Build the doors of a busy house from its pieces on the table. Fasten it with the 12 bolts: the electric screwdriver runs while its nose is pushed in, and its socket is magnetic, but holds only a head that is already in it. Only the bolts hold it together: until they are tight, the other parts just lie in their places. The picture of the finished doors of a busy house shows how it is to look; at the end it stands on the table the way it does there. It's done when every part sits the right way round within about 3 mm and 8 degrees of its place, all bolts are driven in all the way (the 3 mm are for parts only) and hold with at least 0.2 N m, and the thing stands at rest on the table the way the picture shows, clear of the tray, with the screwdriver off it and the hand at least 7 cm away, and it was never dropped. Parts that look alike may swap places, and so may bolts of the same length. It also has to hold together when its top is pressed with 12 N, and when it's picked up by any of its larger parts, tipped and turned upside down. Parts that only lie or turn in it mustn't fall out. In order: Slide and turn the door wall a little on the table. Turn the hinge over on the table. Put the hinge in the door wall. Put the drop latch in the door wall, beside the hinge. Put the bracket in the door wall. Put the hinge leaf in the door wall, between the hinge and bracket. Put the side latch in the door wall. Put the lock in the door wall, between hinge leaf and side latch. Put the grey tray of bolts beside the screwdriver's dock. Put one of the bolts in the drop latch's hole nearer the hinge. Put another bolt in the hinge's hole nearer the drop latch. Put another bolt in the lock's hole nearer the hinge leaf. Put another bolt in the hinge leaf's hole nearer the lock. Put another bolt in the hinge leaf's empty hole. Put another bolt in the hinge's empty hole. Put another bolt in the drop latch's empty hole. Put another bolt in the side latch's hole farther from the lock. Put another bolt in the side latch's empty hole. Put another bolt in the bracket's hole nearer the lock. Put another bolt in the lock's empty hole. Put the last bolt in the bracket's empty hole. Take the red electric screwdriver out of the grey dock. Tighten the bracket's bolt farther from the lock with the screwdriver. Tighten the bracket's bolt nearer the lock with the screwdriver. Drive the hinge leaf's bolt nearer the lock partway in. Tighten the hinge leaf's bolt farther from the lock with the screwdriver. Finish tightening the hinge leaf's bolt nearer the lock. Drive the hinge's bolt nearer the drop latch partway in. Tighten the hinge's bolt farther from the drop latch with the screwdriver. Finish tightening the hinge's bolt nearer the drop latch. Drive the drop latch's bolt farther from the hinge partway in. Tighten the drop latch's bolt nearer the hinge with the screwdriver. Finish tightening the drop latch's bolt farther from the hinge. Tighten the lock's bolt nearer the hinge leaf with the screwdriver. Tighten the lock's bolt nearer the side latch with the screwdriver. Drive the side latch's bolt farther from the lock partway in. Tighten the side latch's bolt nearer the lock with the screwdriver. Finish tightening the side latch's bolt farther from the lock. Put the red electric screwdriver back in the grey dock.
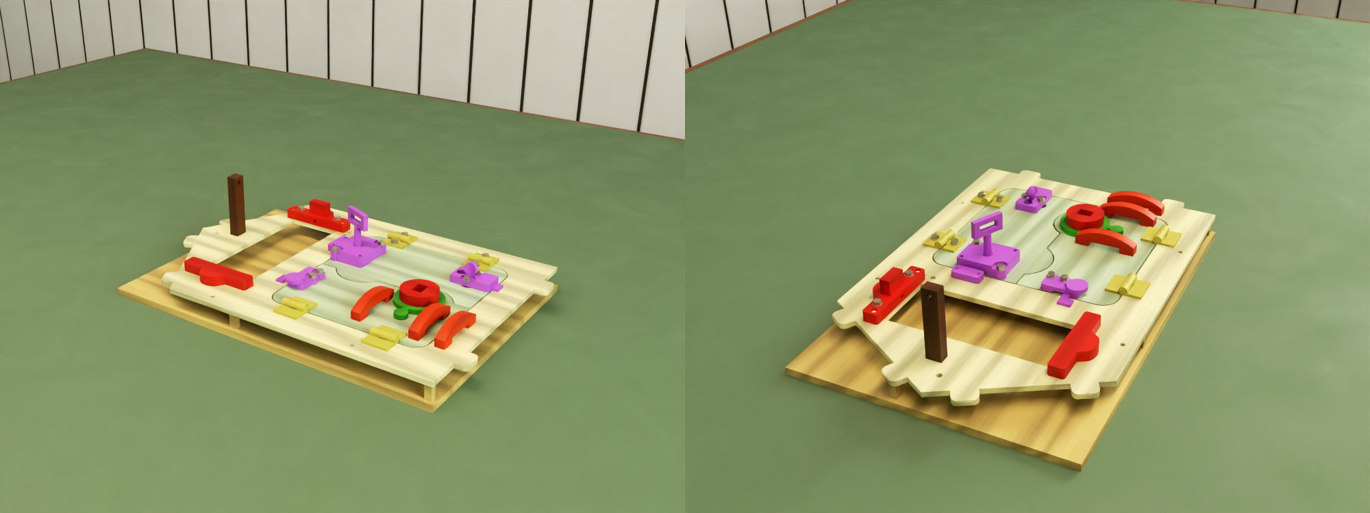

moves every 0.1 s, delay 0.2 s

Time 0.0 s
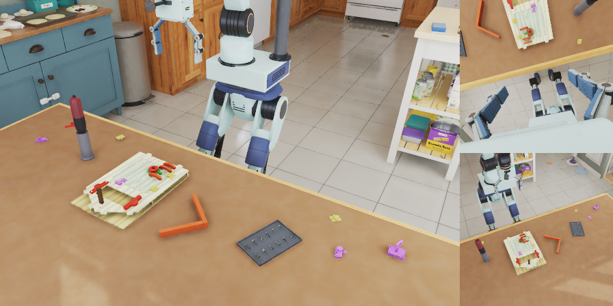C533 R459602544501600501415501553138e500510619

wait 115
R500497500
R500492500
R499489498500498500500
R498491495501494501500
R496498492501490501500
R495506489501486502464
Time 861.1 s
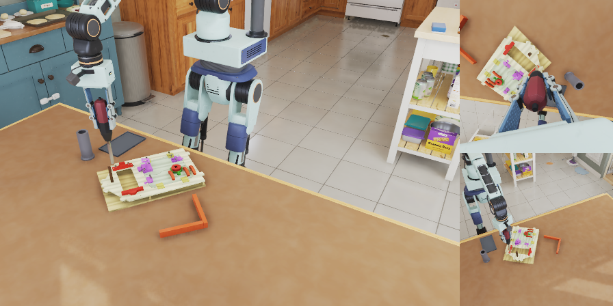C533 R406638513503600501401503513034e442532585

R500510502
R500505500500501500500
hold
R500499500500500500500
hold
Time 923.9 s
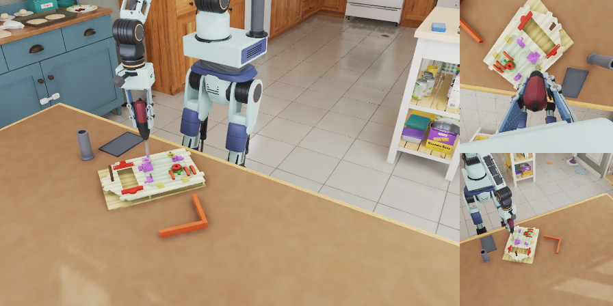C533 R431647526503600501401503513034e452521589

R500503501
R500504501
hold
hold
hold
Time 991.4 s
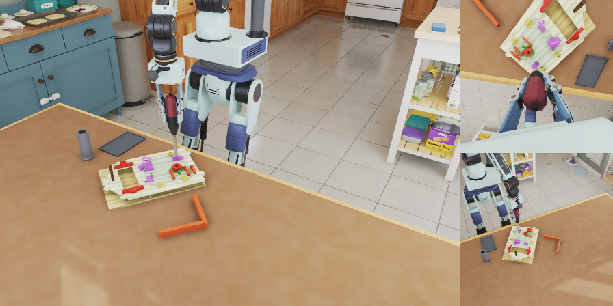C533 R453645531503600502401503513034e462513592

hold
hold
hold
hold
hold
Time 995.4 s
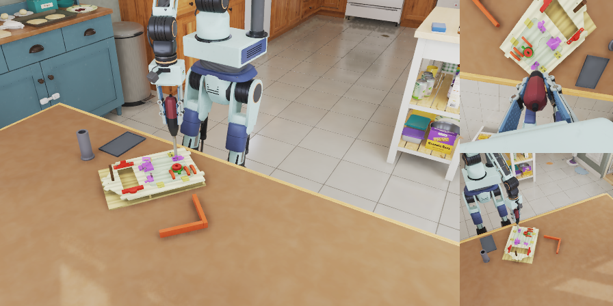C533 R453646531503600501401503513034e462514592

R500503500
hold
hold
hold
R501504501
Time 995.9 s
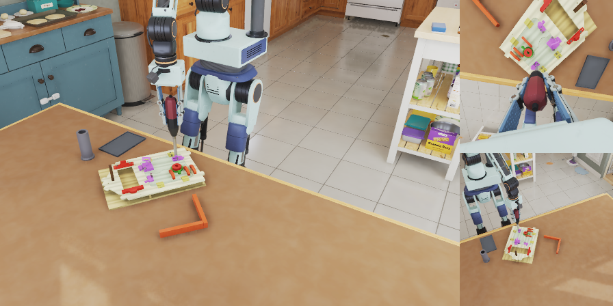C533 R453646531503600501401503513034e462514592

hold
R500503500
hold
hold
hold
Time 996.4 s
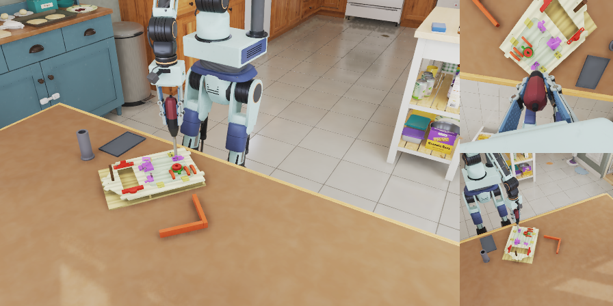C533 R453646531503600501401503513034e462514592

hold
R500504501
hold
hold
hold
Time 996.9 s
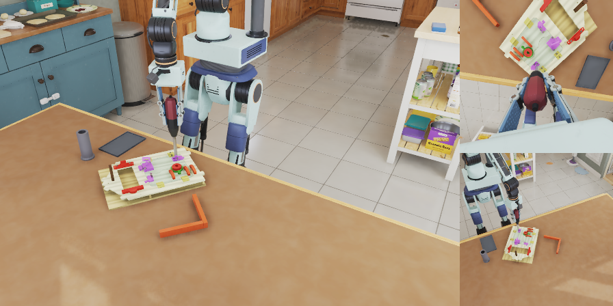C533 R453647531503600501401503513034e462514591

hold
hold
hold
hold
hold
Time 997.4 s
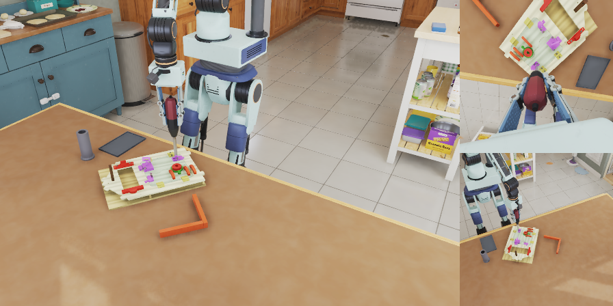C533 R453647531503600501401503513034e462514591

hold
hold
hold
hold
R500504500
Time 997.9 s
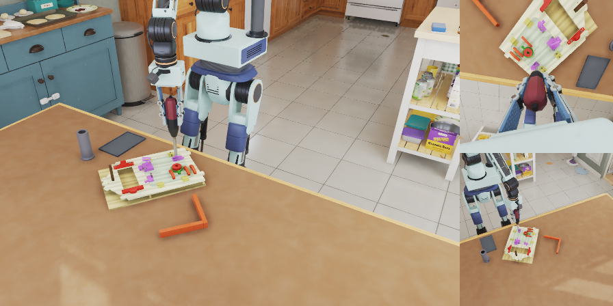C533 R453647531503600501401503513034e462514591

hold
R500503500
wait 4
Re504502497
hold
hold
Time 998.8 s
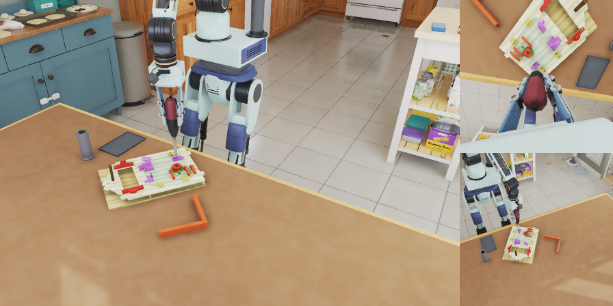C533 R453647531503600501401503513034e463514591

R501494500500499500500
R501472500500496500500
R502462501500495500500
R501472500500497500500
hold
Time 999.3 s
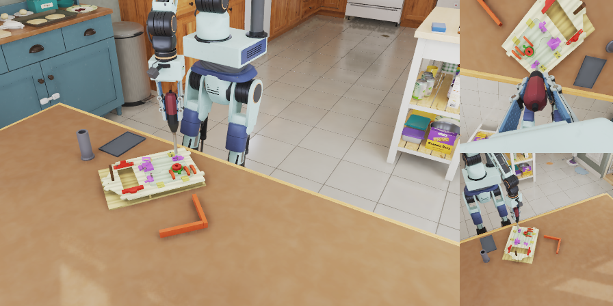C533 R454637531503600501400503509034e464510596

hold
hold
hold
R500498500
hold
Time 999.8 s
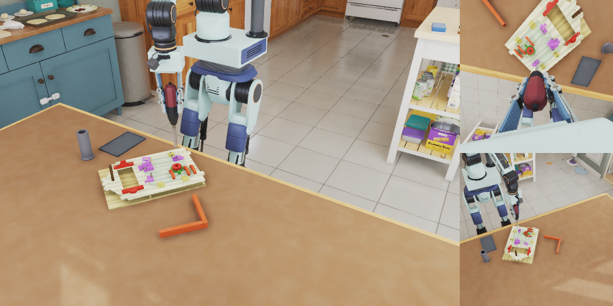C533 R454636531503600502400503508034e465510597

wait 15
R500499500
R500503497500501500500
R501507494500502500500
R502510492500503500500
R502511492499503500500
R501509495499502500500
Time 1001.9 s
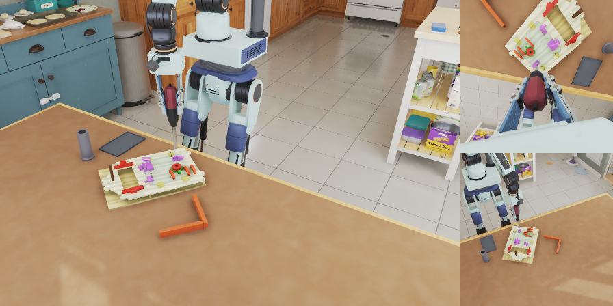C533 R454637530503600502400503509034e464511595

R500507498
R500503499500501500500
hold
hold
R500499501
